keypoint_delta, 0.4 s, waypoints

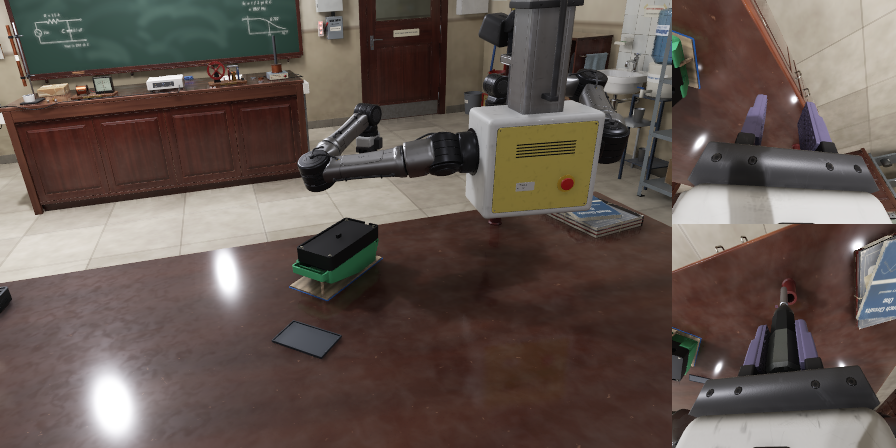R 515 472 1720, 0 100 1, 99 0 15, 29. L 84 545 1734, -1 100 2, 44 -1 90, 41. Base. Camera 779, -2 41 91, 100 6 0

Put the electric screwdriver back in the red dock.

R514532458527500504470500495 L500500501502500503498499495 B500500500
